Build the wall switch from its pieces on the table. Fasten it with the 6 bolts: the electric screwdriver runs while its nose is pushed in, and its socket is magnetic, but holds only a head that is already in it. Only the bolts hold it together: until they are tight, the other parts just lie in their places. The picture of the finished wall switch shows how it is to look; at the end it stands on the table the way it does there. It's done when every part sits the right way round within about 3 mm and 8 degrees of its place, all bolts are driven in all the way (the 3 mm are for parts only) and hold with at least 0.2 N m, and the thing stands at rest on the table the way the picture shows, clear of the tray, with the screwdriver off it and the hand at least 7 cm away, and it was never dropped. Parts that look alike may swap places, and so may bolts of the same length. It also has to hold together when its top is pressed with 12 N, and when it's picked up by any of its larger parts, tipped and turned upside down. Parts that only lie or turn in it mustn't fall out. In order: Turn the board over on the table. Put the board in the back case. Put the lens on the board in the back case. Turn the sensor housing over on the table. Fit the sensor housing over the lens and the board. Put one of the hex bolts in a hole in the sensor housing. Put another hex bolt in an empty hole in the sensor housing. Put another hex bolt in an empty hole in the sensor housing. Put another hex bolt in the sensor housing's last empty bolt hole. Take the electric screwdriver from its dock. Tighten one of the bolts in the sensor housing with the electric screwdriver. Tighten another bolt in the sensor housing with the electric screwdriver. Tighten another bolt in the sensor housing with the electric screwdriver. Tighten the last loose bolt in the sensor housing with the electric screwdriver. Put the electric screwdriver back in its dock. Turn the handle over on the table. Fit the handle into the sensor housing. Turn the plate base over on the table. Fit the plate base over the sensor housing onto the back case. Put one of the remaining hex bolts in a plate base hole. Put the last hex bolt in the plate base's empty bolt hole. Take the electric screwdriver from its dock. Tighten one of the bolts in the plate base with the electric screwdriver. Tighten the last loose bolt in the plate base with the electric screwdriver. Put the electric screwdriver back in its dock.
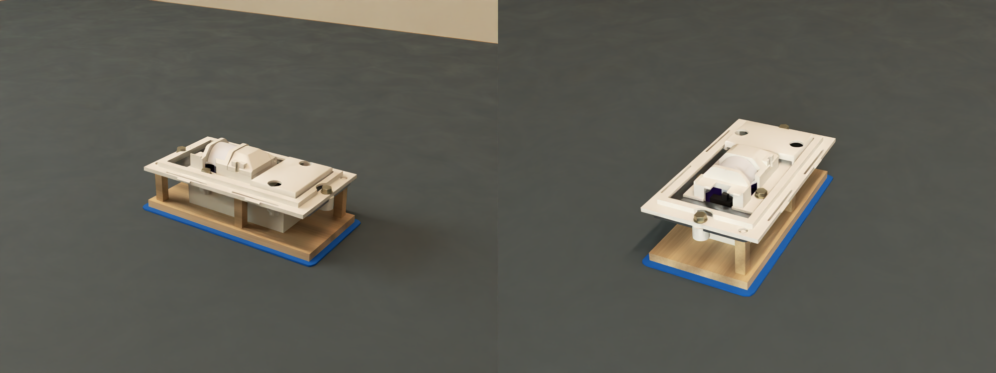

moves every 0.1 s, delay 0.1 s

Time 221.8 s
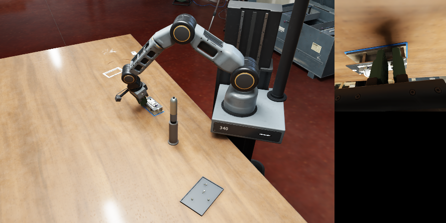C538 R469726562525595519441500581012e516620540

hold
hold
hold
hold
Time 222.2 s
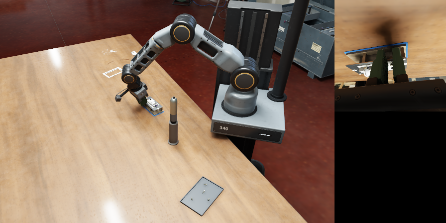C538 R469726562525595519441500581012e516620540

hold
hold
hold
hold
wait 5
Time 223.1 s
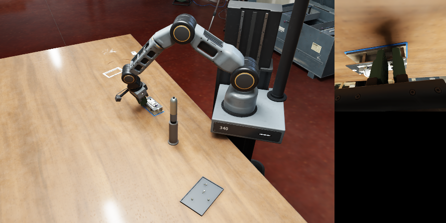C538 R469726562525595519441500581012e516620540

hold
hold
hold
hold
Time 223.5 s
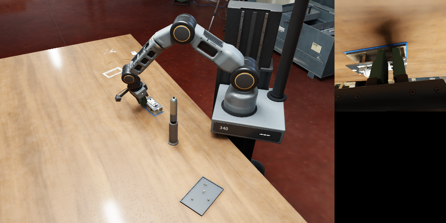C538 R469726562525595519441500581012e516620540

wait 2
R500498500
R500489500
R500478498500499500512
R495474486498489497500
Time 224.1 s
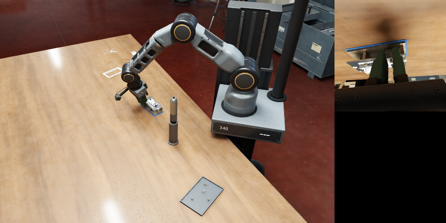C538 R469723562525595519441500581012e516619540

R489476470496476493500
R486487455495465489500
R488498446495460486500
R490504442494458485500
